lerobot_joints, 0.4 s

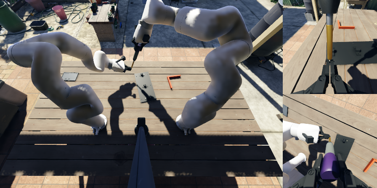R joints 24 14 8 90 17 70 3, 523 23 311, -5 33 -94, 40 -86 -32, 34. L joints -22 17 30 134 82 49 -142, 505 115 111, 15 -85 -50, -99 -17 0, 2. Camera -97 0 788, 46 0 -89, 0 -100 0
{"right_j1.pos": 24.2, "right_j2.pos": 13.7, "right_j3.pos": 7.5, "right_j4.pos": 89.7, "right_j5.pos": 17.0, "right_j6.pos": 69.5, "right_j7.pos": 2.5, "right_grip.pos": 39, "left_j1.pos": -21.6, "left_j2.pos": 16.7, "left_j3.pos": 29.5, "left_j4.pos": 133.9, "left_j5.pos": 82.0, "left_j6.pos": 49.4, "left_j7.pos": -142.1, "left_grip.pos": 2}

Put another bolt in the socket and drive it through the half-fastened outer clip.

{"right_j1.pos": 22.7, "right_j2.pos": 13.6, "right_j3.pos": 9.1, "right_j4.pos": 89.9, "right_j5.pos": 17.0, "right_j6.pos": 69.4, "right_j7.pos": -12.9, "right_grip.pos": 0, "left_j1.pos": -21.6, "left_j2.pos": 16.7, "left_j3.pos": 29.6, "left_j4.pos": 133.9, "left_j5.pos": 82.0, "left_j6.pos": 49.5, "left_j7.pos": -142.1, "left_grip.pos": 0}
